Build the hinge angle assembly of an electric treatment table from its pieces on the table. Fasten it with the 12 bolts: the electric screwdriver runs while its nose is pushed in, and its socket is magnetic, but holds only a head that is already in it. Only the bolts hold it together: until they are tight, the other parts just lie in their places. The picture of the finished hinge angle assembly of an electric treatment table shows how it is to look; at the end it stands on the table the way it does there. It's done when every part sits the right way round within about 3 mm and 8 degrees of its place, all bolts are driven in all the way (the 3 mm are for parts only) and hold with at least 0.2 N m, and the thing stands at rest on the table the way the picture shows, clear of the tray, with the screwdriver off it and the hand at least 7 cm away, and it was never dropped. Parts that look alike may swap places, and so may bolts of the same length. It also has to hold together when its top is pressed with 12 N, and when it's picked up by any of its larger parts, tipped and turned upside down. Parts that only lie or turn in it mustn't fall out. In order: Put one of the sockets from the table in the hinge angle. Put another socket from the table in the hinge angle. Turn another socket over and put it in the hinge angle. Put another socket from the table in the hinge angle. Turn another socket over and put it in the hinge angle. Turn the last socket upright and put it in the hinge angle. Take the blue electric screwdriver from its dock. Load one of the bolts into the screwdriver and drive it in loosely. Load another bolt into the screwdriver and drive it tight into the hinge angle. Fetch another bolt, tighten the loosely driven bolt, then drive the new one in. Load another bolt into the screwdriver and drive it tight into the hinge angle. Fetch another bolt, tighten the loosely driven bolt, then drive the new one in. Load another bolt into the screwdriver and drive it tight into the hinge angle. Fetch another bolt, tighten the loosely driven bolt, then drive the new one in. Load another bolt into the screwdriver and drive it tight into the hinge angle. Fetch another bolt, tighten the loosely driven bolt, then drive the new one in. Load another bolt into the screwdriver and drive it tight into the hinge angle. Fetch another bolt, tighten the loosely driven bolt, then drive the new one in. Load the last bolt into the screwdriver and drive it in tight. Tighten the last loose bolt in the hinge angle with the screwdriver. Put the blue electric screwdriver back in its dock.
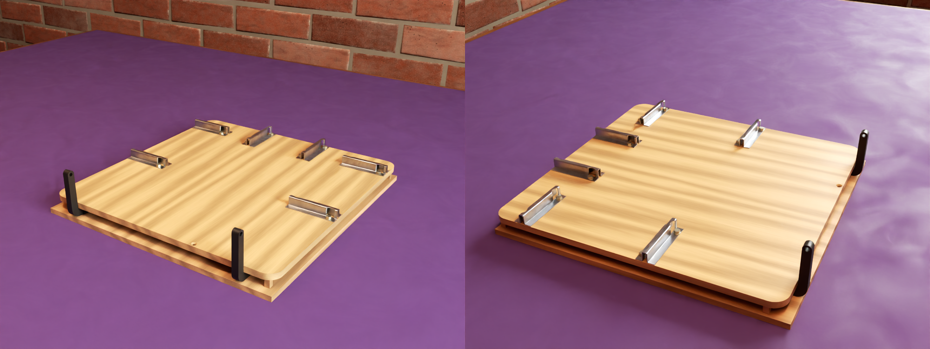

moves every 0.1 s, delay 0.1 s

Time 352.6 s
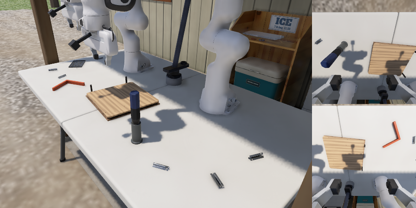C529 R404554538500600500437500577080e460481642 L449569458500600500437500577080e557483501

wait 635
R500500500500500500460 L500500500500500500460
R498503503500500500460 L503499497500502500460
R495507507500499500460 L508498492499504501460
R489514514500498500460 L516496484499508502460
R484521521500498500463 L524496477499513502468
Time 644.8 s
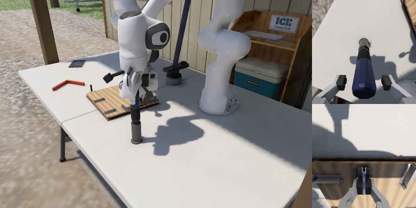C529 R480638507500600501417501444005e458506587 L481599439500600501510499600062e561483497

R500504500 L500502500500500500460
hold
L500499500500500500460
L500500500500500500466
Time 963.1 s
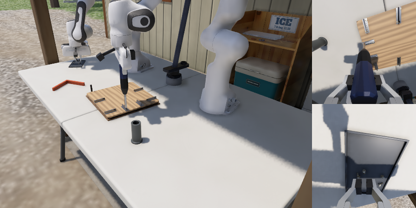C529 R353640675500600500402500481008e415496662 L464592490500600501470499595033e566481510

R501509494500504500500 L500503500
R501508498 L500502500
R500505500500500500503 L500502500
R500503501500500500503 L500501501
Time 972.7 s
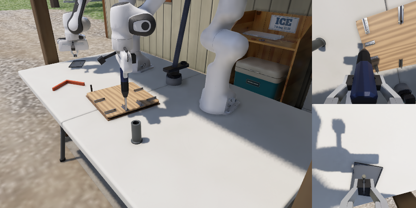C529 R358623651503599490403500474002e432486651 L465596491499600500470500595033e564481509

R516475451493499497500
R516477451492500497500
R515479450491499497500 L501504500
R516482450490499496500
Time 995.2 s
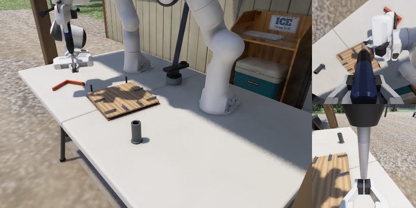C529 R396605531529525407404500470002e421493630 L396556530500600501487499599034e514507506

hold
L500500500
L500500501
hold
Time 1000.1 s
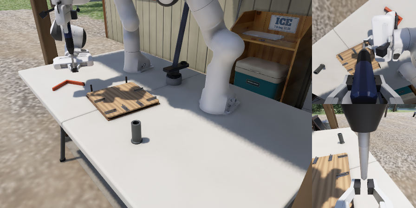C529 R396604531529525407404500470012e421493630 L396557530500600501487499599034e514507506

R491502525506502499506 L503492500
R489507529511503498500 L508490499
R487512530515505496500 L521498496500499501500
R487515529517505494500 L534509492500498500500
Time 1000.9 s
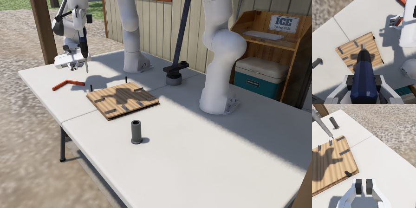C529 R387612553524550417404523486008e428489633 L417561526499600501483499599034e532493505

R488513526512509488500 L548515490499497499500
R488513526511510487500 L548515491499497499500
R489511526511511488500 L548516491500497499500
R490511527511512488500 L549516490500497499500
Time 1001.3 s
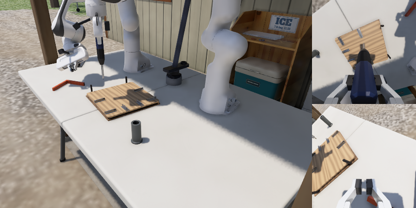C529 R382618566523560423411544507008e426489635 L439569522499600501478499598034e555483510

R490511528510512489500 L549516490499497499500
R490512528510512489500 L548515491499497499500
R490511529510513490500 L548516491500497499500
R490511529511513490500 L547516490500497500500
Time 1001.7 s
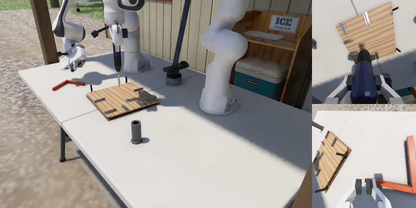C529 R378623578520567428422556530008e425490637 L459577517499600501474499596034e572481516

R490510529511513491500 L546515490
R489510530511513491500 L542515492499498499500
R489509531512513491500 L532517494
R489509532512513492500 L521519496500498499500
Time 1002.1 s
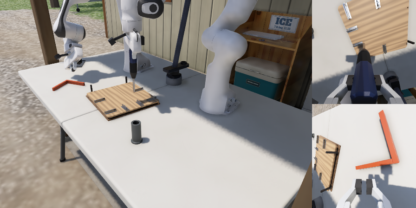C529 R374627589518574435436559550008e424490639 L475583514499600500471499596034e584482519

R490508531512513492500 L510516498500499499500
R491508531511514492500 L503511500
R490508531511514493500 L500505500
R490507532511514493500
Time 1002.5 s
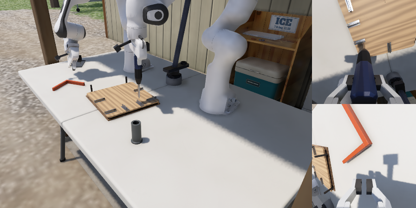C529 R369631604515582445458555572008e423490641 L479590513500600500470500595034e584482520

R491506532511515494500
R492506532510516494500
R492506532510516495500
R492505532510516495500
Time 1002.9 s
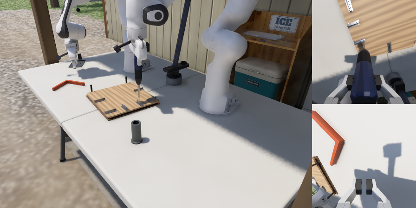C529 R366633616512588454479548585008e422490642 L479590513500600500470500595034e584482520

R493504531510516495500
R494503530510516496500
R494503530510516497500
R493502531509516497500
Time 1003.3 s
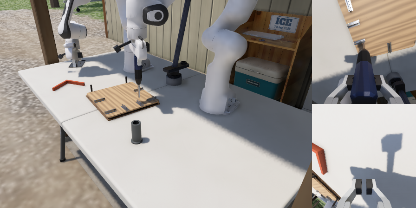C529 R364634629509593464503536593008e422491643 L479590513500600500470500595034e584482520

R493503531509517496500
R493503531509517496500
R494502531508517497500
R494501531508518498500
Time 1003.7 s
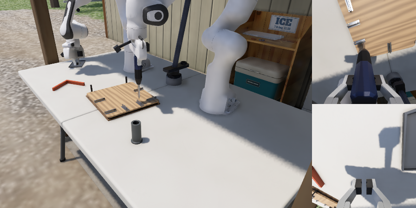C529 R361636644506597476531521593008e420491645 L479590513500600500470500595034e584482520

R495501531507518498500
R496502530507518498500
R497501529507518499500
R498501528507518499500
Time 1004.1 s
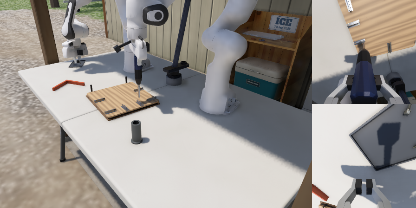C529 R359636655504598483553512584008e419492646 L479590513500600500470500595034e584482520

R498501528507518500500
R498501527507518501500
R499500526507517501500
R499500525506516501500
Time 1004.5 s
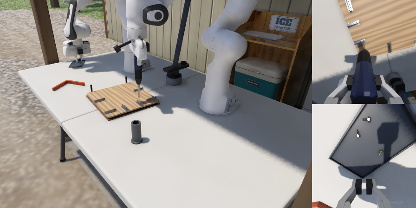C529 R359636667501600492573505568008e418493646 L479589513500600500470500595034e584482520

R499500522505514500500
R499502517505511500500e495503501
R499506509503507500500
R500509504
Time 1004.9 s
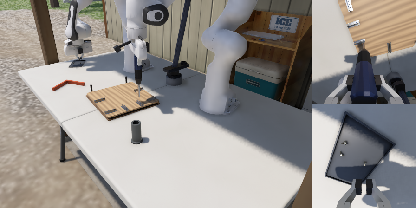C529 R358637675500600499585500553008e416494646 L479589513500600500470500595034e584482520

R500506501501501500500
hold
R499500500500500500500
hold
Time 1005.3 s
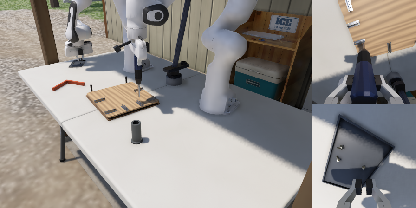C529 R358639675500600500586500551008e414495646 L479590513500600500470500595034e584482520

R500500500
hold
hold
hold
hold
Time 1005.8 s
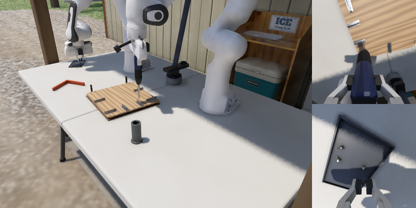C529 R358639675500600500586500551008e414495646 L479590513500600500470500595034e584482520

hold
hold
hold
hold
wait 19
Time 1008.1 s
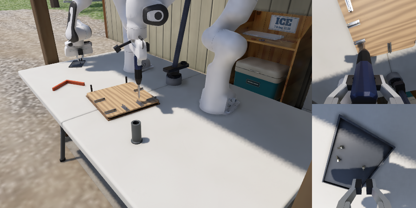C529 R358639675500600500586500551008e414495646 L479590513500600500470500595034e584482520

hold
hold
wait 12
L500500500
R500502500500502500500 L500504500
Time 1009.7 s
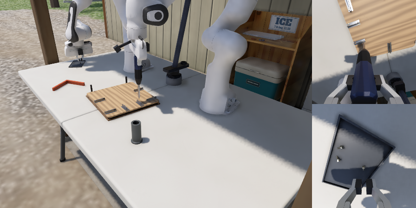C529 R358639675500600500586500551008e414495646 L479590513500600500470500595034e584482520

R499503500500505500500 L499508499
R499505500500507500500 L499509499
R499505500500509500500 L500507500
R500506499500509500500 L500504500
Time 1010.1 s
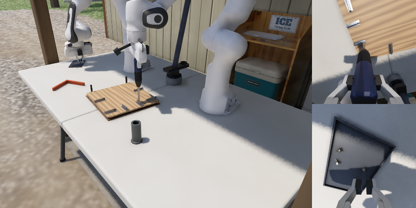C529 R358640675500600500589500545008e413496646 L479593513500600500470500595034e582482519

R499506499500509500500 L500503500
R499506500500508500500 L500502500
R499506500500507500500 L500502500
R499506500 L500501500
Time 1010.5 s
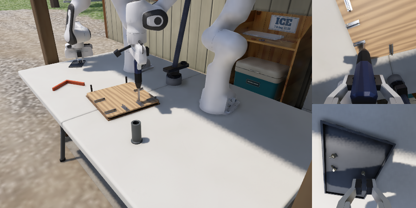C529 R358643675500600500594500533008e410498645 L479595513500600500470500595034e580482518

R500507499 L500501500
R500505500500500500500
R500503500
hold
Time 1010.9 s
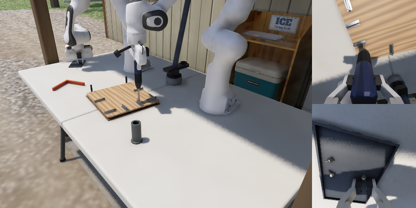C529 R358645675500600500595500531008e408500645 L479595513500600500470500595034e580482518

hold
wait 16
R500501500500500500492
L500501500
L501503500
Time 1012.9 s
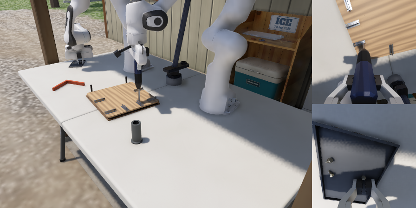C529 R358645675500600500595500531002e408500645 L479595513500600500470500595034e580482518

L501504500
L502505500
L501505500
R500500500 L501504500
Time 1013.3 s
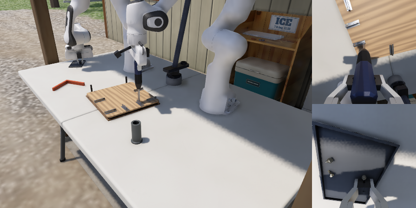C529 R358645675500600500595500531002e408500645 L479596513499600501470499595034e580482518

R500497500
R500493500 L500502500
R500488500
R500484500
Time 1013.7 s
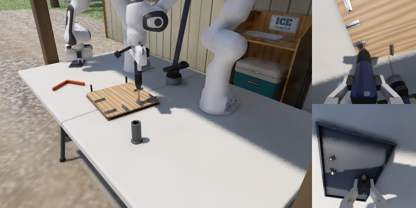C529 R358643675500600500595500531002e409499645 L479596513500600500470499595034e580482518

R499485500
R499489500 L501503500
R501495500
hold
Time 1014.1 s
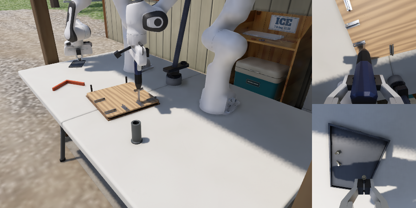C529 R358638675500600500595500531002e414495644 L479596513500600500470499595034e579482518

L500501500
L500500500
L500500500
hold
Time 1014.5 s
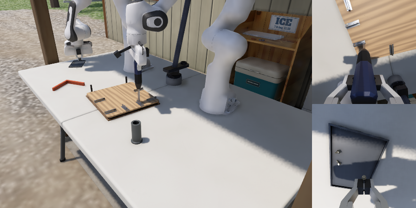C529 R358638675500600500595500531002e414495644 L479596513500600500470500595034e579482518

hold
hold
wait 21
R500498499 L500501500500499500500
R500494497500499500500 L500500500500495500500
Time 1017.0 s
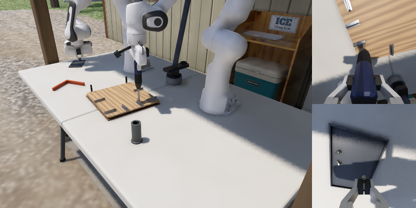C529 R358638675500600500595500531002e415495644 L479596513500600500470500595034e579482518

R500491493499496500500 L500497500500493500500
R500494486497490501500 L500485500500493500500
R501498479495486501500 L496473500500495500500
R501500474493484501500 L486465502
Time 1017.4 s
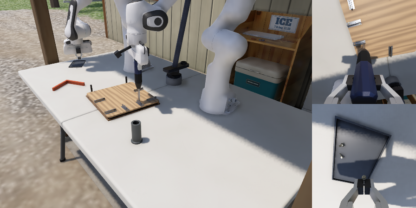C529 R358635672500600498593501537002e417493644 L479594513500600500462499593034e581482519

R501500472493483501500 L475468505500500500500
R502500471493482501500 L463472508500502500500
R502499471493482501500 L455475509
R503500471493482501500 L451476510500502501500
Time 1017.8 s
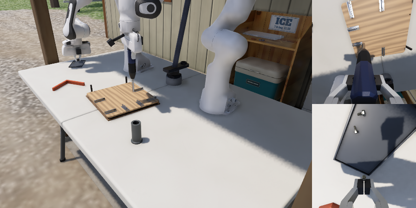C529 R358635661499599489581507559002e419492645 L470581515500600500461500592034e579482519

R503500470494482501500 L451476511
R503500469494482502500 L452477511501502501500
R503499469493482502500 L452477510
R504499469493482503500 L452476510501502500500
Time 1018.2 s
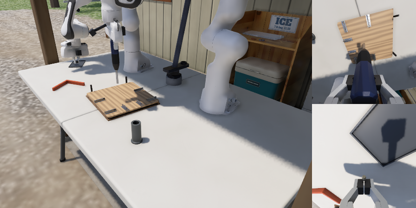C529 R359635648501598480562515577002e420491645 L450572519500600500463500593034e563482513

R504498469493483504500 L452476510500502501500
R505498468493483504500 L452477510500502501500
R505498469493483504500 L452477510500502501500
R506499469492483504500 L452477511
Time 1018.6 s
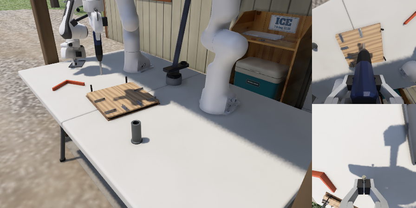C529 R361634635502596471539526588002e421491643 L430562524500600500466500594034e546486507

R506499469492483505500 L452477511501502501500
R505499469492484505500 L453478510501502501500
R505498470491484505500 L455479508500502501500
R506498470491484505500 L461481508
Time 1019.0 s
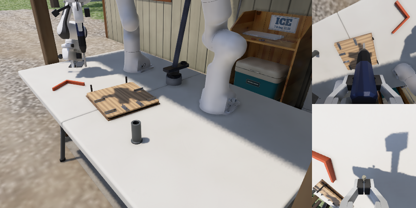C529 R363634622503592461514538591002e422491642 L410553528500600500468500595034e528496504

R507497470491484505500 L470487507500501501500
R507496469492484506500 L482497504
R507496470491484506500 L491505502
R508495469491484507500
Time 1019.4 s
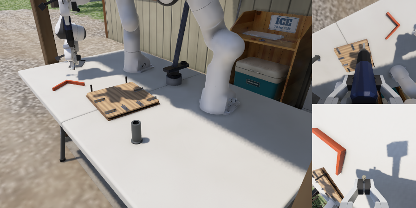C529 R365633609506587451489549586002e422491640 L397548531500600500470500595033e514507506

R509494470491485507500
R509493469491485507500
R509493470491485508500
R510493470490486508500
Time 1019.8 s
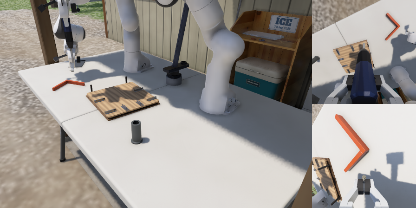C529 R369630596509581442465557574002e422491639 L397550531499600500470500595033e514508506

R510492471490487509500
R510492470490487509500
R510491470490486509500
R511491471490486510500
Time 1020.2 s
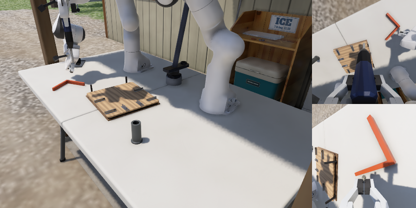C529 R372627583512574434443560557002e423491637 L397550531499600500470500595033e514508506

R511490473491487510500 L500499500
R511490473492487511500
R511491474492487511500
R512491474492487512500
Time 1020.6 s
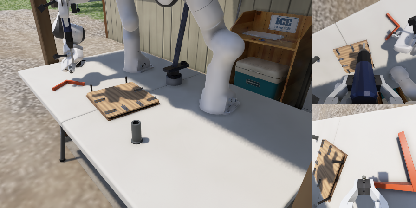C529 R377623572515567427425555536002e424490635 L397550531499600500470500595033e514508506

R511491474492488512500
R511490474492488512500
R511490475492488512500
R511489476491488512500
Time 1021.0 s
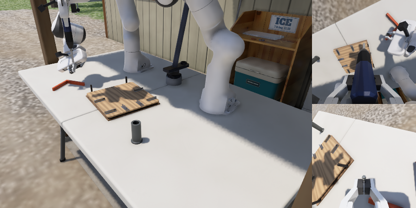C529 R381619560517562423411543515002e425490633 L397550531499600500470500595033e514508506

R512488475490489512500
R512488475489490512500
R513487474488490512500
R513487475487490511500
